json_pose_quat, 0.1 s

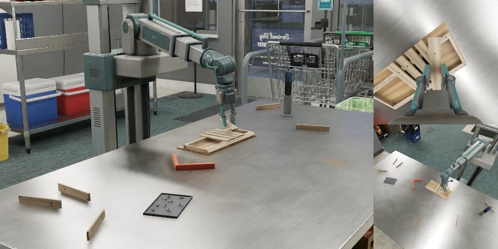R 611 -137 69, 1 13 -99, 58 81 11, 23. Base. Camera 1688 -1865 578, -58 78 -25, 80 59 -1
{"arm": {"position": [0.611, -0.137, 0.069], "rotation": [0.015, -0.303, -0.951, -0.063], "gripper": 0.023}, "base": [0.000, 0.000, 0.000]}

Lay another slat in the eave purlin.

{"arm": {"position": [0.610, -0.205, 0.065], "rotation": [0.008, -0.155, -0.985, -0.080], "gripper": 0.020}}
